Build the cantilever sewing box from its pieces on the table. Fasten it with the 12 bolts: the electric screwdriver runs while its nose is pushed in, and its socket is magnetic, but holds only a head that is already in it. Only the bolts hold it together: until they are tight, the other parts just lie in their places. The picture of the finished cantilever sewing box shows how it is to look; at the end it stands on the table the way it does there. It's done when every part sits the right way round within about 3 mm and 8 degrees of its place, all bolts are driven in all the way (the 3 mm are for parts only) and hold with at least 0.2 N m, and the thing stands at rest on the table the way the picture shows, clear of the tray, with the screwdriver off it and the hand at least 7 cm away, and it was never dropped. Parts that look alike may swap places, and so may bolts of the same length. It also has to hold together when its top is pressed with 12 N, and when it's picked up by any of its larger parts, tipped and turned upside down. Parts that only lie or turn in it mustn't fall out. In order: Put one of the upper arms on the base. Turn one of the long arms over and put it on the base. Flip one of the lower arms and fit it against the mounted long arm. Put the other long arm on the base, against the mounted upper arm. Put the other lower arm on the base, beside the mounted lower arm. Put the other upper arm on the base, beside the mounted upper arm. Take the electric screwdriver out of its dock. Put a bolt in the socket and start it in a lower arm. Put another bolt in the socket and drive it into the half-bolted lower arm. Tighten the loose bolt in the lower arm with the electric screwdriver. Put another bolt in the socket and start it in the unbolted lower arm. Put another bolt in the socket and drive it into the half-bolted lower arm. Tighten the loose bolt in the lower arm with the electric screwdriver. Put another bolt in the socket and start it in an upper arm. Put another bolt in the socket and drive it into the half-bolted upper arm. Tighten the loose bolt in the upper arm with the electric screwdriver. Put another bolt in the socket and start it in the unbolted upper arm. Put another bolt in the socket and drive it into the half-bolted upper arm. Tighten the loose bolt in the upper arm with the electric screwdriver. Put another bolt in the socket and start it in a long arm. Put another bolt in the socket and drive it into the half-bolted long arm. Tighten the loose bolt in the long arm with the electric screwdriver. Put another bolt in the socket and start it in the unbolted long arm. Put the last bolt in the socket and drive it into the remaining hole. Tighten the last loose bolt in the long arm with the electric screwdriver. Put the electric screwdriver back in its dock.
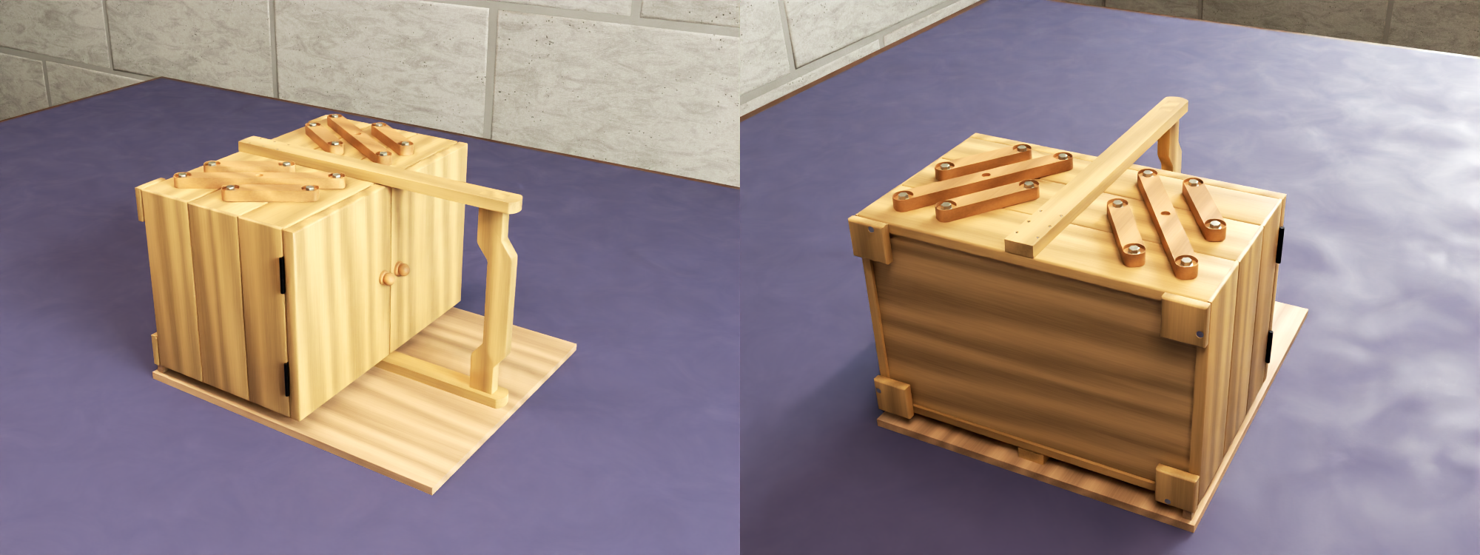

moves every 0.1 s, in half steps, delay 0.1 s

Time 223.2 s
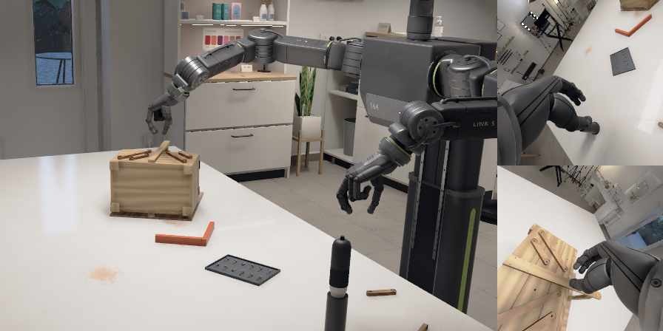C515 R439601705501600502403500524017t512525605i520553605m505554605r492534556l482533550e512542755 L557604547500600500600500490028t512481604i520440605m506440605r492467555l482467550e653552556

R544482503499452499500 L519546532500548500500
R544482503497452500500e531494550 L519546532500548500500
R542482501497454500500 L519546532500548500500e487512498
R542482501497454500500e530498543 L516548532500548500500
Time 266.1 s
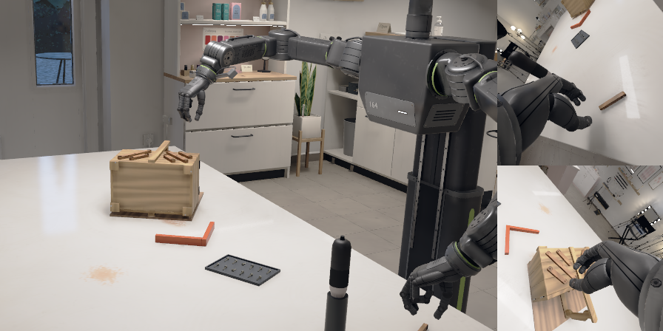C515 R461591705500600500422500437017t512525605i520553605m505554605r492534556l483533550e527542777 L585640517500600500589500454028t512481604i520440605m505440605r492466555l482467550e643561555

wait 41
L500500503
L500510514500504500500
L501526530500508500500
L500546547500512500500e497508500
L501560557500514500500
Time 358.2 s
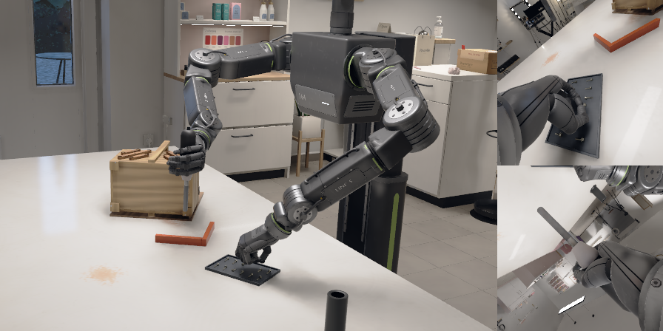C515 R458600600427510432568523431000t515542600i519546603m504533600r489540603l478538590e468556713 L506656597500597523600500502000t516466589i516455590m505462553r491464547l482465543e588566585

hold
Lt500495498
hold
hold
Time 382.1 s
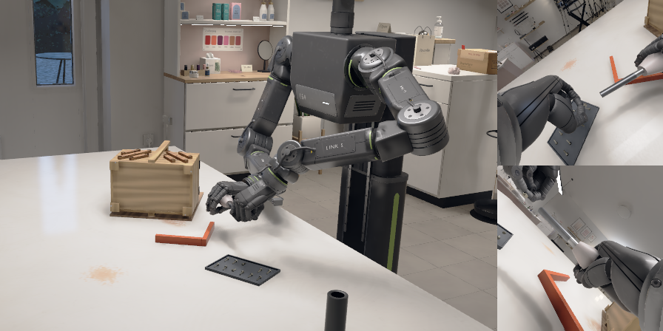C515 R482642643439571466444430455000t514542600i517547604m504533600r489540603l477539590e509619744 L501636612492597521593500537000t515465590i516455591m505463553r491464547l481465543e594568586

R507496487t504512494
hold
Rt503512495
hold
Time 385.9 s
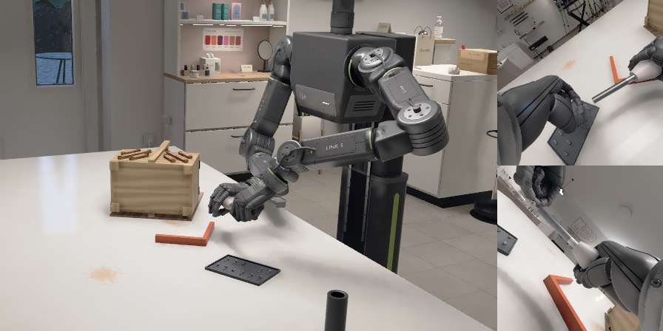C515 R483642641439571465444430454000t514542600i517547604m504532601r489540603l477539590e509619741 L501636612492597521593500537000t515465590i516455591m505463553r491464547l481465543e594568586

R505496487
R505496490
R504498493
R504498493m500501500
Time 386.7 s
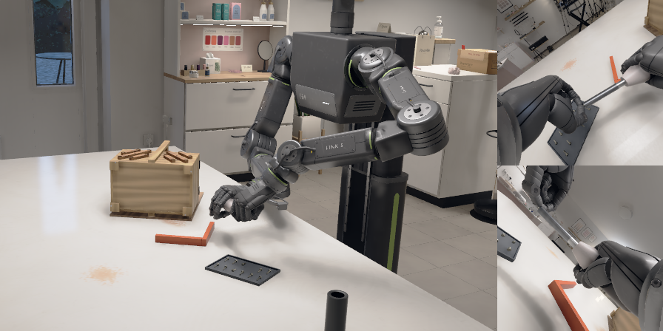C515 R484642637439571465445430454000t514542601i517547604m504532601r489540603l476539591e510619737 L501636612492597521593500537000t514465590i516455591m505463553r491464547l481465543e594568586

R504496496 Li503515490
hold
R501496501 L500498506
R501496504500502500500
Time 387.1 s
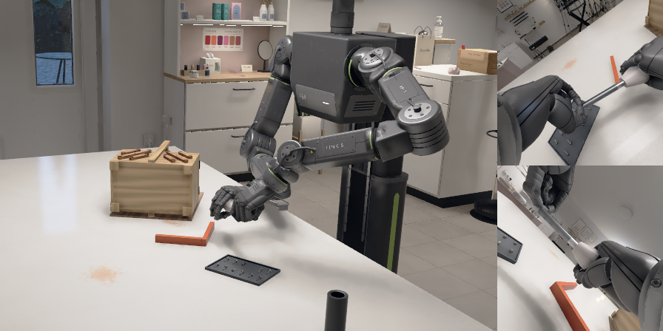C515 R484642636439571465445430454000t514542601i517546604m504532601r489540603l476539591e510619737 L501635611492597521593500537000t513465590i516455592m505463553r491464547l481465543e594568586

hold
R501498504
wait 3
Rl502499499
hold
Lt504483485
Rm500501500
Rm500501500 Lt504483487i503514491
Rm500500501 Lt502491494i501507496
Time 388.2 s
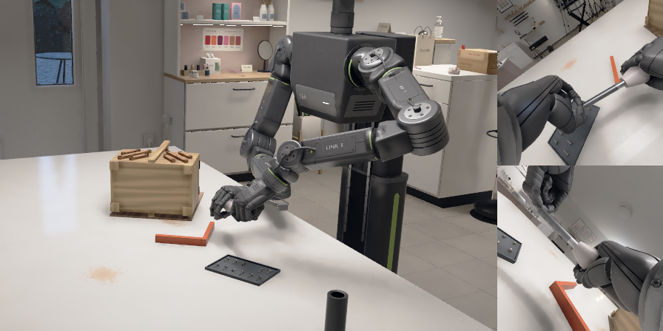C515 R484642636439571465444430455000t514542600i517547604m504532600r489540603l477539590e510619737 L501635611492597521593500537000t513465590i516455592m505463553r491464547l481465543e594568586

Rm500500501 Lt500501500i500501500
Rm500501501 Li500499500
Lt500502500i500498500
Lt500502500i500497500
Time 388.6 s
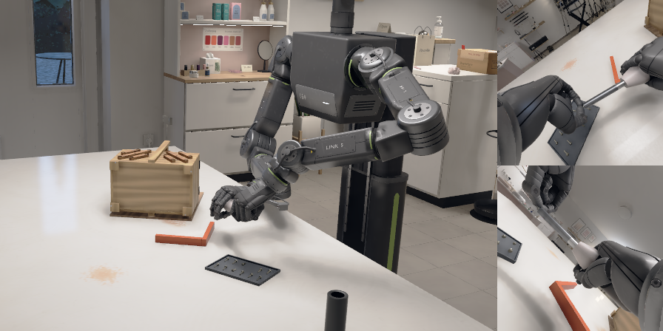C515 R484642636439571465444430455000t514542601i517547604m504532601r489540603l477539590e510619737 L501635611492597521593500537000t513466590i516455592m505463553r491464547l481465543e594568586

Lt500504500i500496500
Lt501505500i500494500m500501504r500500502l500500501
Li499495500m500500505r500502505l501501504
Rl500499500 Li499498500m500500505r501503504l501501503
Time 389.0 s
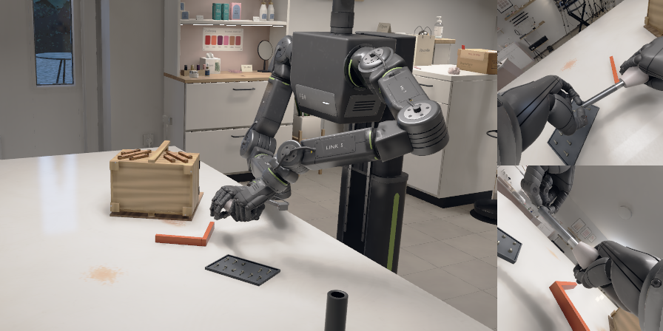C515 R484642636439571465444430455000t514542600i517547604m504532601r489540603l477539590e510619737 L501635612492597521593500537001t514470590i516449592m505463555r491464548l481465543e594568586

Li500501500m500500505r500502505l501501505
Lm500500504r500499503
Li500501500m500500502r500499503l500501503
Lm500500502r500500502
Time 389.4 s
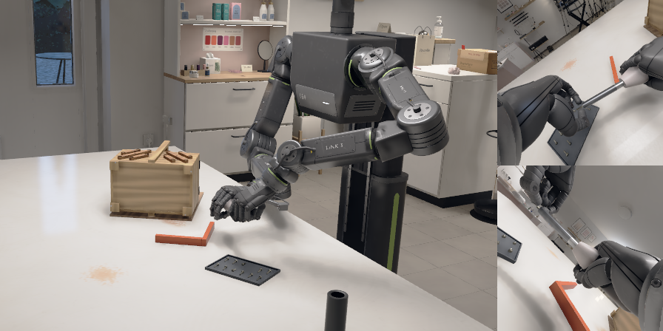C515 R484642636439571466444430455000t514542600i517547604m504532601r489540603l477539590e510619737 L501635612492597521593500537003t514472590i515449592m505463561r492465554l482467549e594568586

Ll500500501
Rm500501500
Rm500501500
Rm500500501
Rm500500501l502499499
Rm500501501l501499499
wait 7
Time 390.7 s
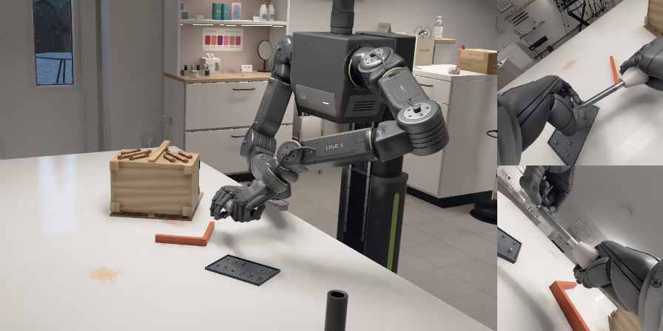C515 R484642636439571466444430455000t514542600i517547604m504532601r489540603l477539590e510619737 L501635612492597521593500537003t514472590i515449592m505463562r492466555l482467550e594568586

hold
Rm500501500
Rm500501500
Rm500499500
Rm500500501
Rm500501501l500499500
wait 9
Rm500500501
hold
Rm500500499
Rm500500499
hold
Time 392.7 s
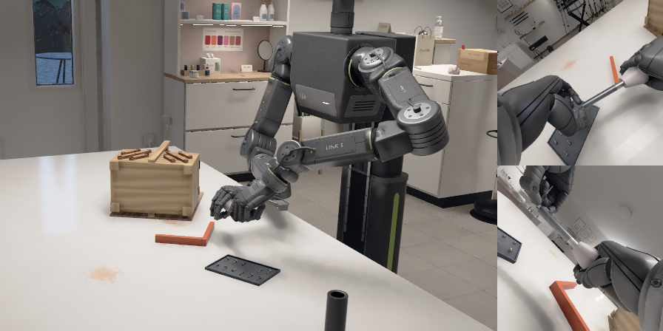C515 R484642636439571466444430455000t514542600i517547604m504532600r489540603l477539590e510619737 L501635612492597521593500537003t514472590i515449592m505463562r492466555l482467550e594568586

hold
hold
hold
hold
Rl500499500
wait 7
Rm500499500
hold
hold
hold
hold
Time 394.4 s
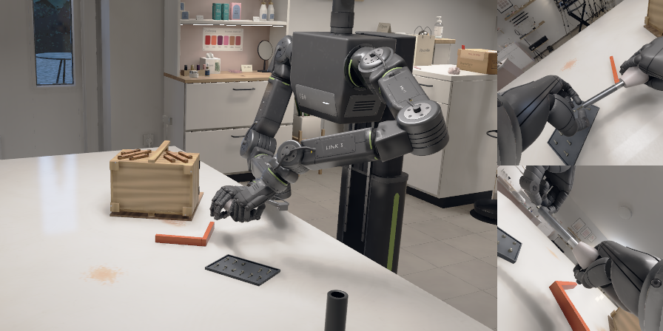C515 R484642636439571466444430455000t514542600i517546604m504532600r489540603l476539591e510619737 L501635612492597521593500537003t514472590i515449592m505463562r492466555l482467550e594568586

hold
Rm500499499
hold
Ri499482491
Rl501499499
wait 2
Rl501499500
hold
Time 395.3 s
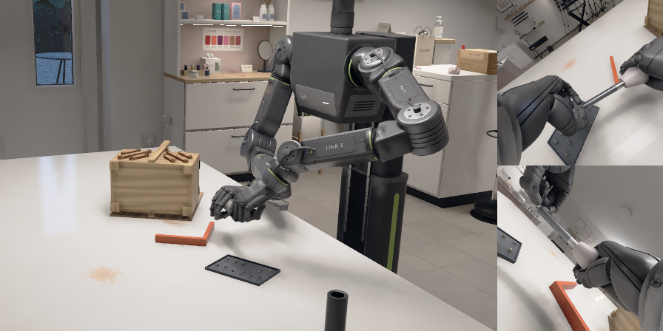C515 R484642636439571466444430455000t514542600i518546604m504532600r489540603l477539590e510619737 L501635612492597521593500537003t514472590i515449592m505463562r492466555l482467550e594568586

hold
hold
hold
hold
hold
Rm500498499
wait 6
Rl500499500
Rm500498498
hold
hold
Rm500499499
Rl501499499
hold
hold
Rm500498499l501499500
hold
R501496504 L501494501
R500496506 L503490497
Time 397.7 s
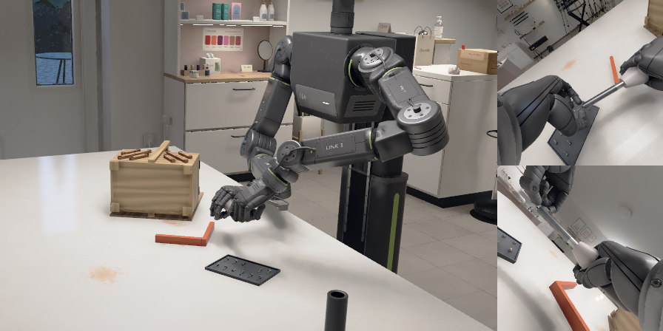C515 R484642636439571466444430455000t513542600i518546604m504531600r489540603l477539590e510619737 L501635612492597521593500537003t514472590i515449592m505463562r492466555l482467550e594568586

R498496510 L506486492499502499500
R498498513 L509484486502506496500
R497498517 L510492479503512492500
R495496518 L512502472505518487500
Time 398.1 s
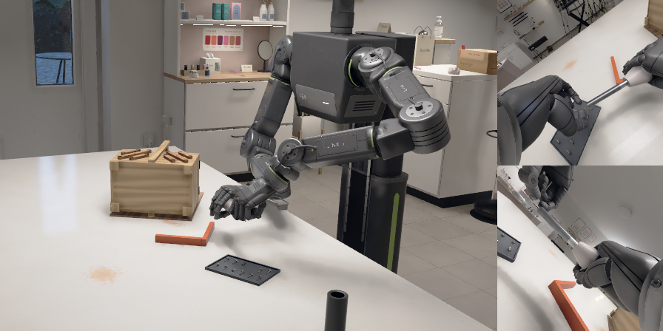C515 R484642638439571466444430455000t513542601i518546604m504531600r489540603l477539591e510619738 L502634610494597522594498535003t514472590i515449592m505463562r492466555l482467550e595566585

R492494518 L515522464506526486500
R490492518501498501500 L517538454507532487500e487486495
R485484517503494506500 L523554445507534493500
R480470514505490511500 L527564438504534502500
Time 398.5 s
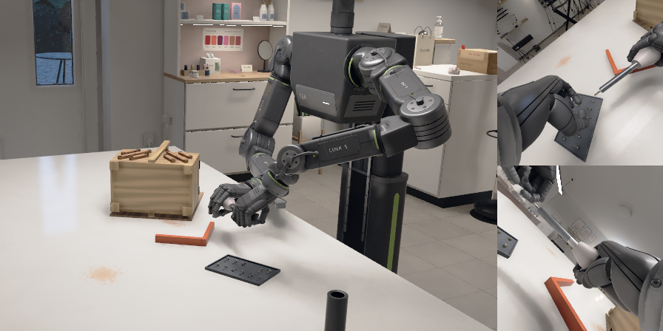C515 R482641640439571465445430454000t513542601i518546604m504531600r489540603l477539591e508619741 L505638604505597525597490520003t514472590i515449592m505463562r492466555l482467550e594564585

R471456511508484520500m500498498 L529566437500528508500
R463442507512480527500 L529564440495522515500
R457432504515476533500e430472525 L524554453493514515500
R455426502516472534500 L519540465491508514500
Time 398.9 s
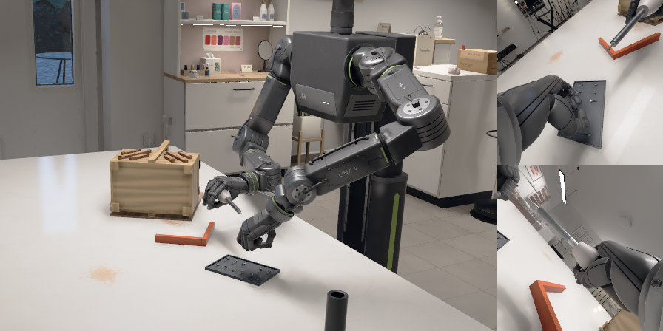C515 R477634641434565463458427446000t513542601i518546604m504531599r489540603l477539591e500616746 L509649593504597526600494505003t514472590i515449592m505463562r492466555l482467550e594567586

R455424502515472536500 L512524481493504510500
R455422504515470536500 L507512490
R457422507515472536500
R459420512515472536500e428442535
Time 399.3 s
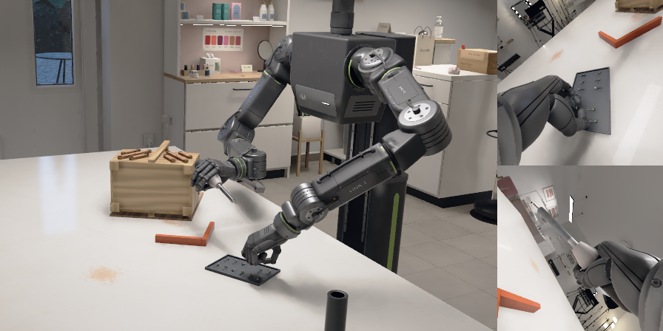C515 R469622641428555457482426435000t514542601i518546604m504531599r489540603l477539591e488609750 L511653590500597522600500502003t514472590i515449592m505463562r492466555l482467550e595569586

R463420516515472536500
R464420517516472534500
R467422520516472534500
R467422520516470534500e439424541
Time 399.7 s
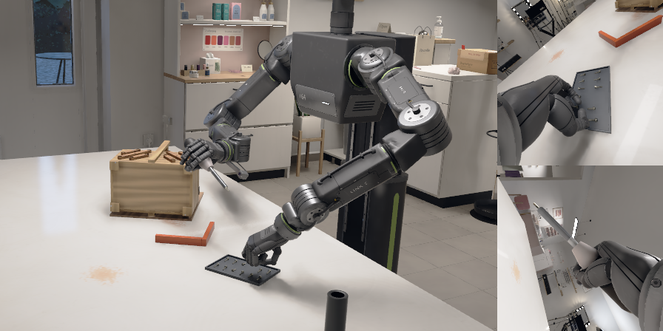C515 R463609643425544450508431428000t514542601i518546604m504531599r489540603l477539590e478599757 L511653589500598522600500502003t514472590i515449592m505463562r492466555l482467550e595568586

R468422522515470536500
R471420525515470536500
R472422529516472534500
R477420530516472534500e459410547
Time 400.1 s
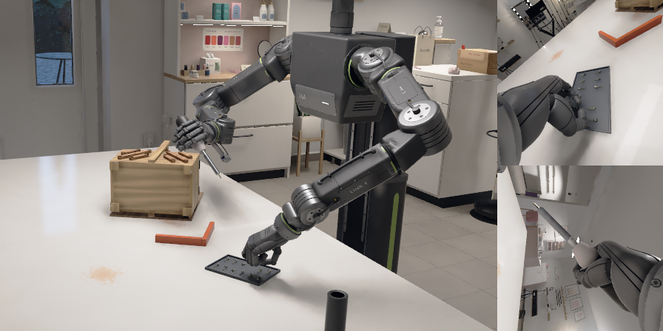C515 R458596646426533441534442426000t514542601i518546604m504531599r489540603l477539590e469586764 L511653589500598522600500502003t514472590i515449592m505463562r492466555l482467550e595568586

R478420535516472534500
R479422536516472534500t505513494m500499499
R478428540516472534500
R475436543516472534500
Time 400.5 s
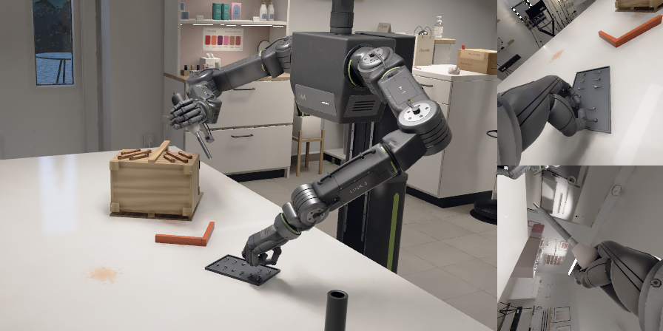C515 R454583650431525432555458428000t514542601i518546604m504531599r489540603l477539590e464572772 L511653590500598522600500502003t514472590i515449592m505463562r492466555l482467550e595568586

R472452552516470534500
R467472559516470534500
R464492570516472534500
R460508580517472536500
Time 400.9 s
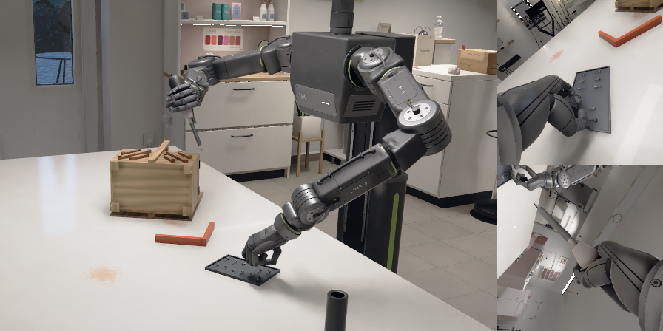C515 R450576658439517423573477436000t514542601i518546604m504531599r489540603l477539590e466568782 L511653590500598522600500502003t514472590i515449592m505463562r492466555l482467550e595568586

R459518585517472536500
R458522589517472536500e537534545
R459524588516472534500
R462526585515474533500
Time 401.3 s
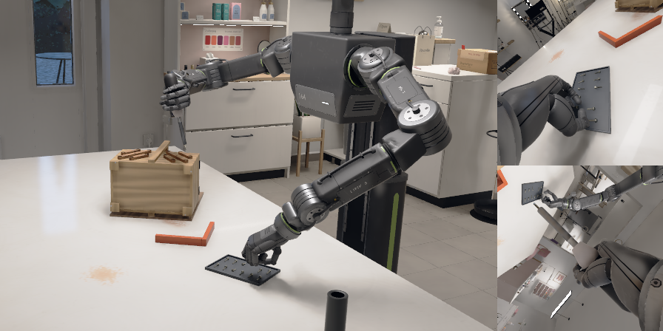C515 R444578671448513415585499448000t514542601i518546604m504531599r489540603l477539590e473573790 L511653590500598522600500502003t514472590i515449592m505463562r492466555l482467550e595569586

R467526575513476529500
R473524562512480524500
R480520543508486517500
R488518525t504513494
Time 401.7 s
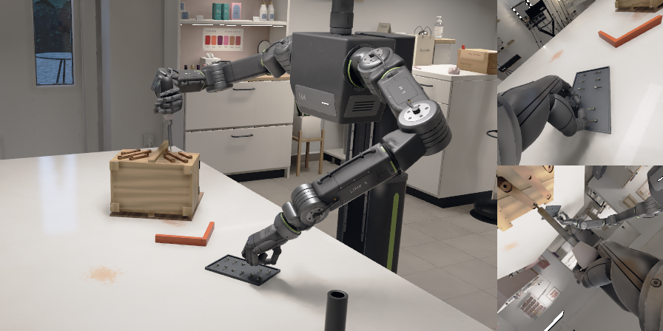C515 R439582683458511410590517460000t514542601i518546604m504531599r489540603l477539590e475573794 L511653590500598522600500502003t514472590i515449592m505463562r492466555l482467550e595569586

R495512513
hold
R500502503503500500500
hold
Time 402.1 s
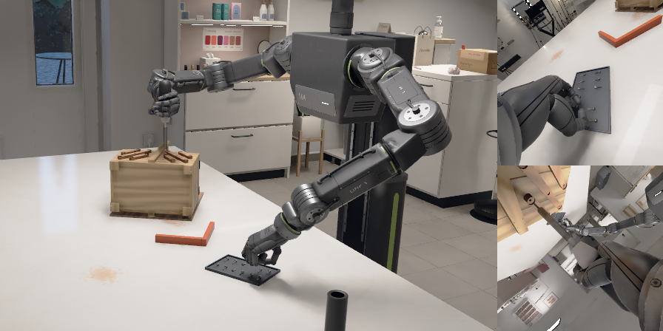C515 R438584685460511409591520462000t514542600i518546604m504531599r489540603l477539590e475573794 L511653590500598522600500502003t514472590i515449592m505463562r492466555l482467550e595569586

hold
hold
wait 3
Rm500499500
hold
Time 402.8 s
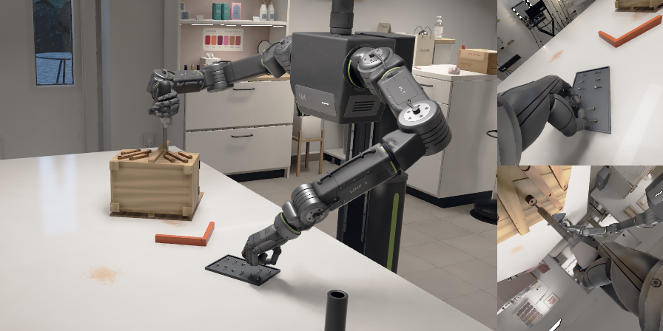C515 R438585685460512409591520463000t514542600i518546604m504531599r489540603l477539590e475573794 L511653590500598522600500502003t514472590i515449592m505463562r492466555l482467550e595569586

hold
Rm500498499
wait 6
Rm500498498
hold
hold
Rm500499499
hold
